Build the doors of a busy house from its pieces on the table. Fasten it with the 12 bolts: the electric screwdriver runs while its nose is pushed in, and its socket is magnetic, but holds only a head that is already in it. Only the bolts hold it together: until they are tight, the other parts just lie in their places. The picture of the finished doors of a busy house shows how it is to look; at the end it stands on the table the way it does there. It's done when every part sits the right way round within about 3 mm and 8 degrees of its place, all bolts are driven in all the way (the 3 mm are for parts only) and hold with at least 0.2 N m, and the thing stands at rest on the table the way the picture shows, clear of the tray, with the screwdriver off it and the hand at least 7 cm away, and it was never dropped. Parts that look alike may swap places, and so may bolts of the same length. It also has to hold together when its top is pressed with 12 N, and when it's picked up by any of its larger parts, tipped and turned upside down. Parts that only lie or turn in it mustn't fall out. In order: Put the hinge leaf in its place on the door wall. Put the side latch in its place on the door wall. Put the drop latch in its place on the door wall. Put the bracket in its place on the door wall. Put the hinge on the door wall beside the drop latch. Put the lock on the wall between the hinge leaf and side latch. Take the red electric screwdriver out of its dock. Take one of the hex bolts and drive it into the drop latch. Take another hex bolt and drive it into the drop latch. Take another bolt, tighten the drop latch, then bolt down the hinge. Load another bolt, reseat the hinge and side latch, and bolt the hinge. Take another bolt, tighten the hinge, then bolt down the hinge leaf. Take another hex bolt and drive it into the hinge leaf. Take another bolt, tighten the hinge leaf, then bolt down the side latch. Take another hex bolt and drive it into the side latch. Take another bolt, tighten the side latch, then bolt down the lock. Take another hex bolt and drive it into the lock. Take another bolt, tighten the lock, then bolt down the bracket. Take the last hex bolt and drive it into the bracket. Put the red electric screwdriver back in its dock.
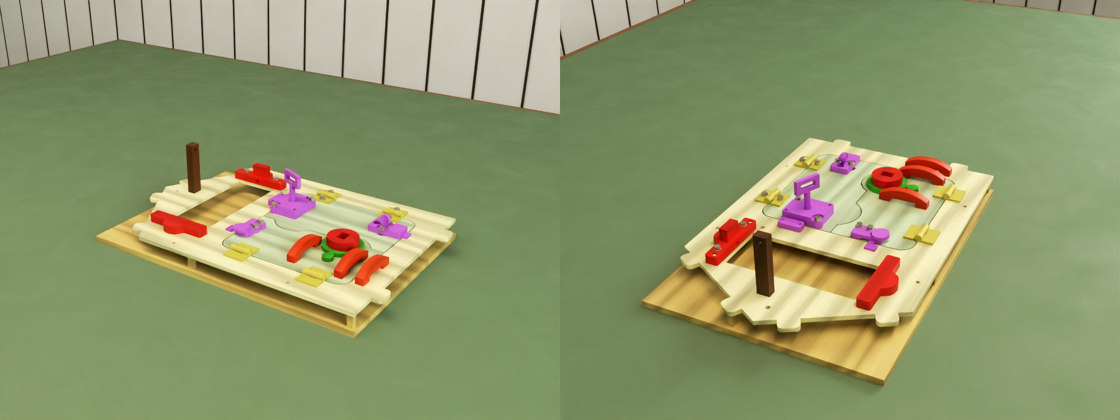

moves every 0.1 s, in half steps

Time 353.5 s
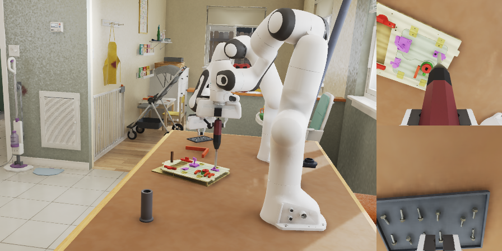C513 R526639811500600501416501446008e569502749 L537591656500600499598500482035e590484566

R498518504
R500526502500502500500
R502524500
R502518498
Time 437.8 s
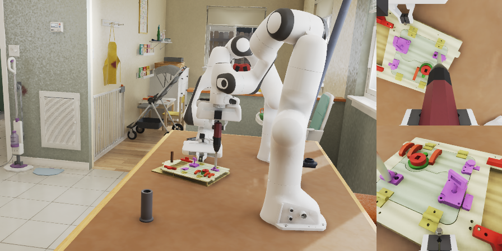C513 R521640681486551415401500516002e564502732 L537594655499600500598501482035e589484566

L500506498
hold
hold
hold
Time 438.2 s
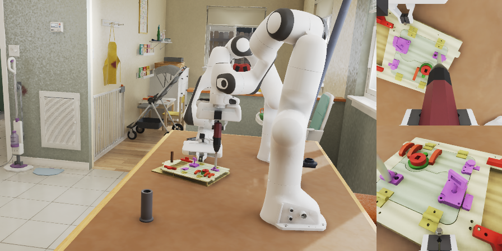C513 R521640681486551415401500516002e564502732 L537594655500600500598500482035e589484566

hold
hold
hold
hold
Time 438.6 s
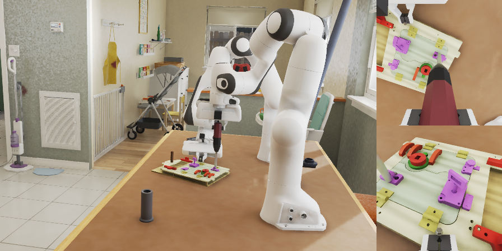C513 R521640681486551415401500516002e564502732 L537594655500600500598500482035e589484566

hold
hold
hold
hold
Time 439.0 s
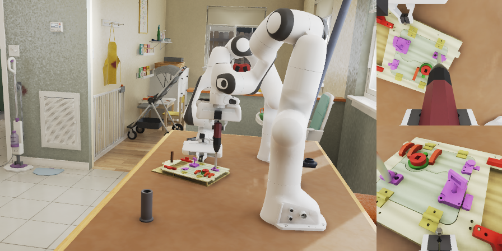C513 R521640681486551415401500516002e564502732 L537594655500600500598500482035e589484566

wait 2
L500502500
L500496502
L500492502
L500490500
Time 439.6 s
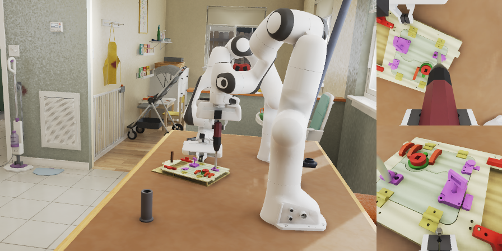C513 R521640681486551415401500516002e564502732 L537593655500600500598500482035e589484566

L498486500
L498482500
hold
L500494502
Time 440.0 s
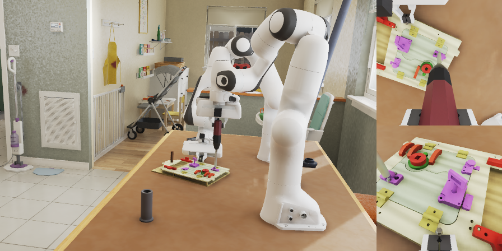C513 R521640681486551415401500516002e564502732 L537591655500600500598500482035e591484566

hold
L500496500
hold
hold
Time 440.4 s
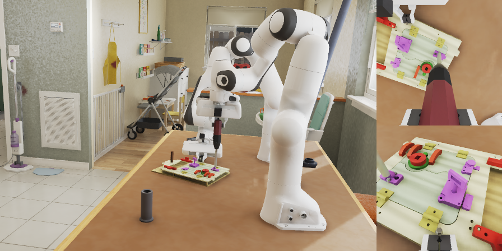C513 R521640681486551415401500516002e564502732 L537591655500600500598500482035e591484566

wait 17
R500502500 L500490500
R502496502 L500474500
R504488504 L492456510
R502476510 L476446528
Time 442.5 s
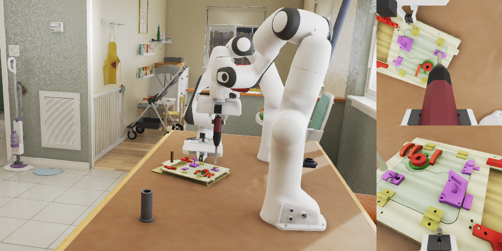C513 R521639682486551415401500517002e565501732 L536586656499600500598501481035e593484564

R498468518 L456446546
R490458530 L440448556
R474454536492490500500 L430450560
R456456540476476498500 L430452562
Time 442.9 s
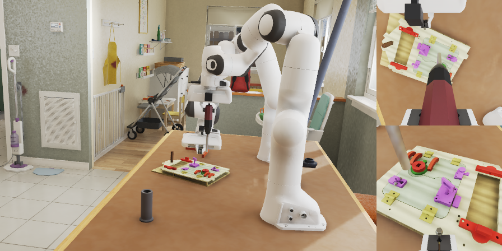C513 R519630687488550414401500514002e572496734 L525575667500600499598500482035e580484569

R446460544466468498500 L430454564
R446460546466472498500 L430456570
R450462540470478498500 L432460570
R454472534472482500500 L436464566
